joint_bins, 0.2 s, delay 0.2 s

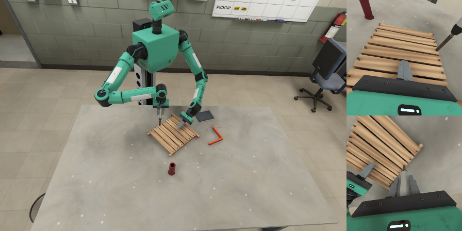R joints 51 62 -54 124 -105 100 -85, 461 -307 171, 0 -1 -100, -64 -77 1, 27. L joints 48 4 -69 70 84 -44 131, 580 -218 42, 0 -83 -56, -100 0 0, 0. Torso joints 643. Base. Camera 1141 -926 1127, -46 51 -73, 69 72 8

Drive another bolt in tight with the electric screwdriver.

128 128 128 128 128 128 128 32 128 128 128 128 128 128 128 0 128 128 128 128
